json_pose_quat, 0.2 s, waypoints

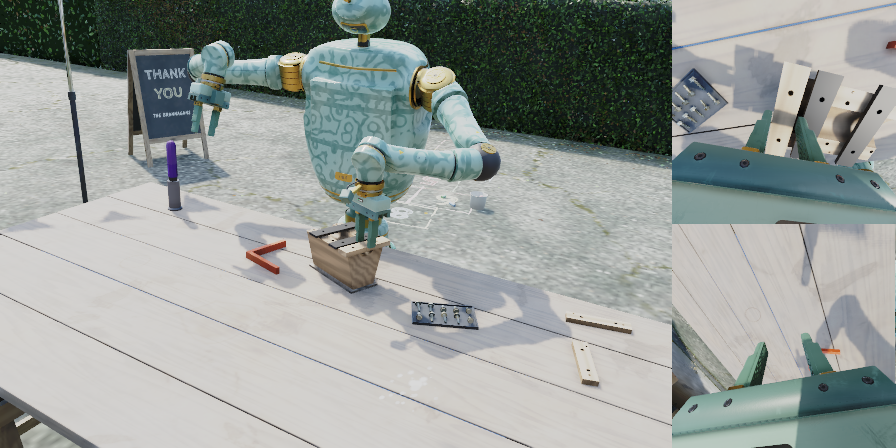R 426 -309 307, 34 0 -94, -92 18 -34, 48. L 477 252 132, 0 0 -100, -39 -92 1, 34. Base. Camera 1634 830 692, -80 -46 -38, -51 86 4
{"right": {"position": [0.426, -0.309, 0.307], "rotation": [0.133, -0.631, 0.756, -0.111], "gripper": 0.048}, "left": {"position": [0.477, 0.252, 0.132], "rotation": [0.003, 0.980, -0.198, -0.002], "gripper": 0.034}, "base": [0.000, 0.000, 0.000]}

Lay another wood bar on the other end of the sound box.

{"right": {"rotation": [0.134, -0.632, 0.755, -0.107]}, "left": {"position": [0.477, 0.252, 0.136]}, "base": [0.000, -0.001, 0.000]}
